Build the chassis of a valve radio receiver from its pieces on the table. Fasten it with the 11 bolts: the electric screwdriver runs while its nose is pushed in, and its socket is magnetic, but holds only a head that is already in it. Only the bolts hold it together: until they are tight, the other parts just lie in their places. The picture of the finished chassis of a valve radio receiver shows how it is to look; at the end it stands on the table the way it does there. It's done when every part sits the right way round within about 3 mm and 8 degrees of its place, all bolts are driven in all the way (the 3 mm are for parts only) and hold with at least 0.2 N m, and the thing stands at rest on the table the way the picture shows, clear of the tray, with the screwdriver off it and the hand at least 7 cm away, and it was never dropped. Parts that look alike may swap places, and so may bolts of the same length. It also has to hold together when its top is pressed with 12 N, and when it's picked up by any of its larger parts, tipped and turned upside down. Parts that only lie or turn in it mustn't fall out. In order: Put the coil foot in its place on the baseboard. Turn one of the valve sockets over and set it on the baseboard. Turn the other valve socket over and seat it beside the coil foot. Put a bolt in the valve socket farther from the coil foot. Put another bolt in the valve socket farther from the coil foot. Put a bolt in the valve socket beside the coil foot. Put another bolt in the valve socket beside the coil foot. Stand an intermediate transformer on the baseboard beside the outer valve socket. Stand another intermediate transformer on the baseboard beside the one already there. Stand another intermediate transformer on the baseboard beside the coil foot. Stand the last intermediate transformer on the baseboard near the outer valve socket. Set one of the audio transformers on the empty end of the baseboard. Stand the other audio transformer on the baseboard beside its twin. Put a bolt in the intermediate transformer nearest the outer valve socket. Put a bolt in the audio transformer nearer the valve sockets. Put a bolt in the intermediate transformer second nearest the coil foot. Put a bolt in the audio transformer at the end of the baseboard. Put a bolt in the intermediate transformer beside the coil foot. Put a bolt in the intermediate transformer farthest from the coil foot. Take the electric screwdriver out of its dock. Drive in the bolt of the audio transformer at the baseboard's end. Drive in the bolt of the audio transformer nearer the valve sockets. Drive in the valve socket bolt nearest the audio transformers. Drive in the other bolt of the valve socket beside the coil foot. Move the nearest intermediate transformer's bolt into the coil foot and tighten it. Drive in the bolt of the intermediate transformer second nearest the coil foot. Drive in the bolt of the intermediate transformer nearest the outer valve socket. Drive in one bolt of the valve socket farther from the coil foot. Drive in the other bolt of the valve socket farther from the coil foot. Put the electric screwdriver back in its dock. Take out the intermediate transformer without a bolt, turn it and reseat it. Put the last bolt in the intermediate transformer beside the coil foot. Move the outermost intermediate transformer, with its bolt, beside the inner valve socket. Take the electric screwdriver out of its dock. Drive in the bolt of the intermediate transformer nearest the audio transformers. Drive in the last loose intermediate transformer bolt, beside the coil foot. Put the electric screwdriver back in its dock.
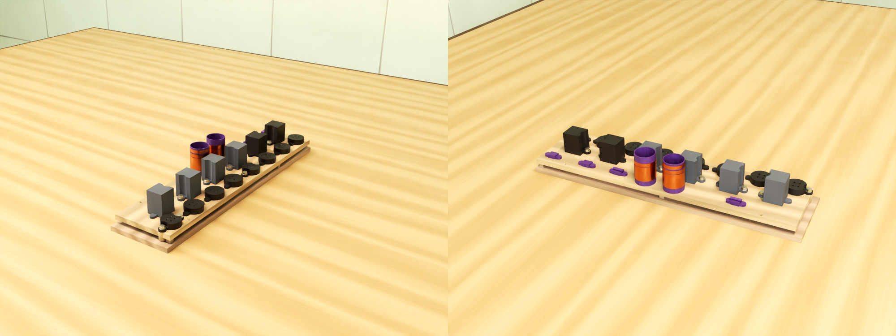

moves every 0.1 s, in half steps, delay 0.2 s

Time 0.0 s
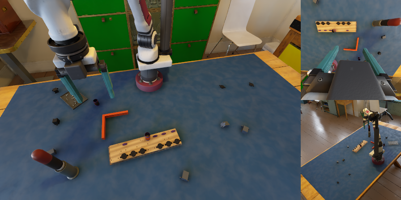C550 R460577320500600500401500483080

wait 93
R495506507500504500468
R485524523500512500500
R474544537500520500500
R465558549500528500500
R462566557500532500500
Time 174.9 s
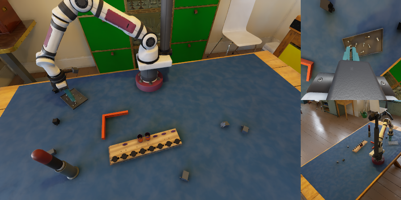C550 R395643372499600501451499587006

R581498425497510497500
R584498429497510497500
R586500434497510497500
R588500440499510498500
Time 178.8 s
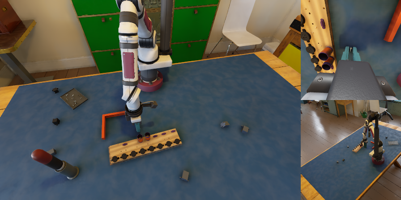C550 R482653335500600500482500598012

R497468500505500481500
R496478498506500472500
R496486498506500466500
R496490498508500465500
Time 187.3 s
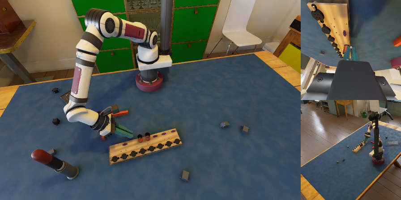C550 R476641320556582505483506598006

R483494467492498535500
R483494467491498536500
R482494468490498535500
R480496467490498535500
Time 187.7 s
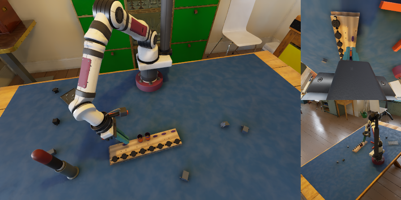C550 R473640313533594500479507598006

R482498466490498535500
R482500466490498535500
R482502468490498535500
R483506470491498533500
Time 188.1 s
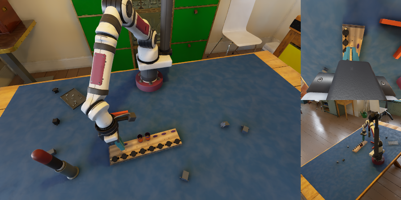C550 R468639306508599494476508597006

R487514475493498529500
R490522482494500521500
R495528491
R497526497
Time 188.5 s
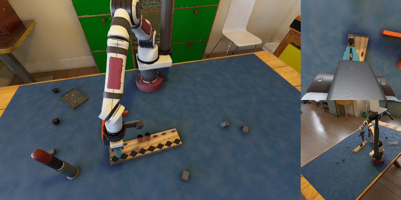C550 R465641300486598488473508596006

R498514501
hold
hold
R500500500
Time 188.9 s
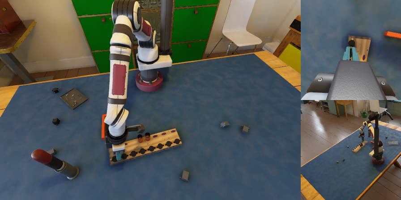C550 R465645299484598487473509596006

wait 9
R500502500
hold
R499502498
hold
R500502500
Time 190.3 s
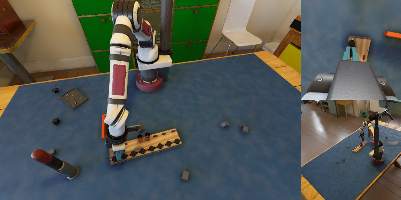C550 R464645299484598487473508596006

hold
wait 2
R500502500
R500504500
R500504500
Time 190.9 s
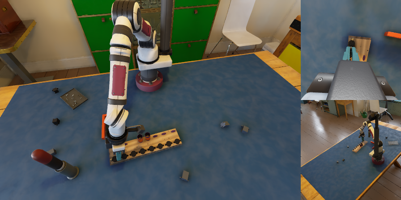C550 R464646299484598487473509596006

R500504500
hold
hold
hold
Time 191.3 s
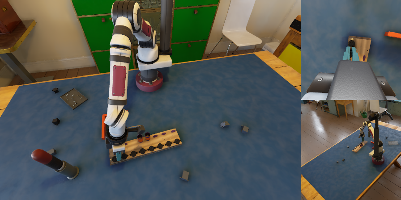C550 R464646299484598487473509596006

hold
hold
hold
R500502500
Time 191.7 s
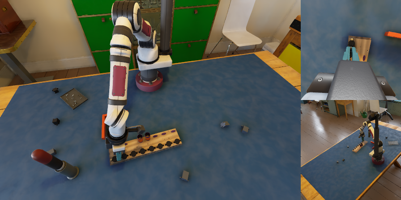C550 R464646299484598487473509596006

R500498500
R501496502
R501498502
R502502499
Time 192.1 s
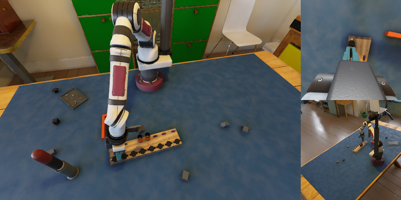C550 R464646299484598487473508596006

R502504499
R500504500
R500504500
R500504500
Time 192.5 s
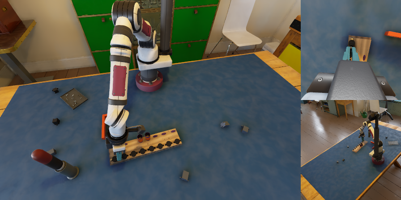C550 R465646299484598487473508596006

hold
hold
hold
hold
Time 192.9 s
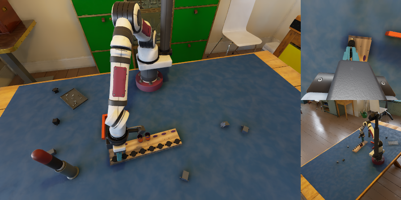C550 R465647299484598487473509596006

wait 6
R500500500500500500514
R500500500500500500504
hold
hold
hold
R498484501
R497462503
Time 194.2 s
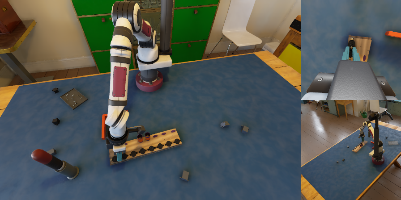C550 R465647299484598487473509596010

R481460508495508494500
R457474514490518488505
R441488520486524486500
R434494523484526484500
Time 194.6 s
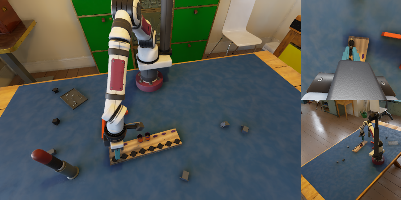C550 R463641300486598486475511596010

R432498528483528483497
R432500530483528483500
R433500535484528484500
R434502536484526484500
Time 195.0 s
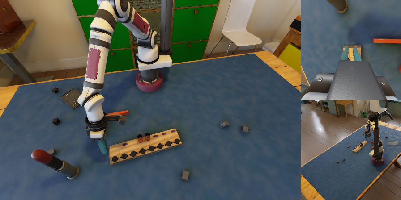C550 R448639306495597474499526597013

R437502537484526484500
R441504538484528484500
R445504540483528483500
R445506543483528483500
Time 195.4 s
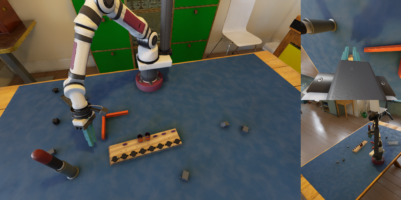C550 R435639313500594465519535592012

R444506546484528484500
R443506547484526484500
R447504549484526484500
R450506549484528484500
